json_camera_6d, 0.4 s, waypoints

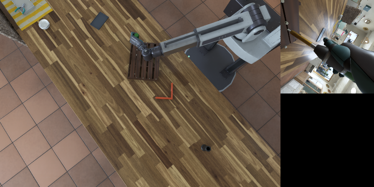R -21 -446 1378, 19 -88 45, -98 -12 16, 0, tips 65 96 78, 21 43 87, 5 34 82, -11 34 77, -28 41 73. Base. Camera 1434, -2 -21 -98
{"arm": {"position": [-0.021, -0.446, 1.378], "rotation": [0.088, 0.467, 0.880, -0.979, -0.124, 0.163], "gripper": 0.000, "thumb": [0.065, 0.096, 0.078], "index": [0.021, 0.043, 0.087], "middle": [0.005, 0.034, 0.082], "ring": [-0.011, 0.034, 0.077], "little": [-0.028, 0.041, 0.073]}, "base": [0.000, 0.000, 0.000]}

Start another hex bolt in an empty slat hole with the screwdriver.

{"arm": {"position": [-0.019, -0.448, 1.376], "rotation": [0.087, 0.471, 0.878, -0.979, -0.123, 0.164], "gripper": 0.000, "thumb": [0.065, 0.095, 0.079], "index": [0.021, 0.040, 0.081], "middle": [0.005, 0.034, 0.074], "ring": [-0.011, 0.034, 0.072], "little": [-0.027, 0.041, 0.072]}, "base": [0.000, 0.000, 0.000]}
